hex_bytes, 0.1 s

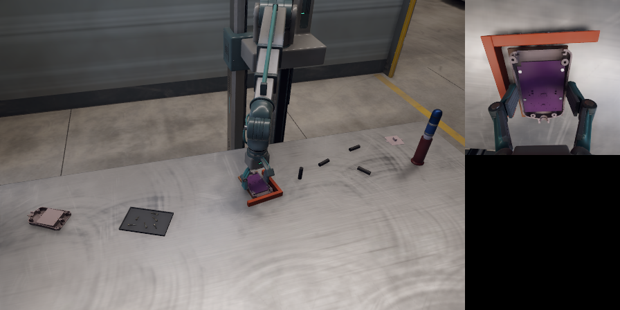R 90 868 954, 0 100 0, -91 0 -41, 71. Base. Camera 888, 1 62 79, 100 -1 0

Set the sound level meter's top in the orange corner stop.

8008008008008008001D9800800800
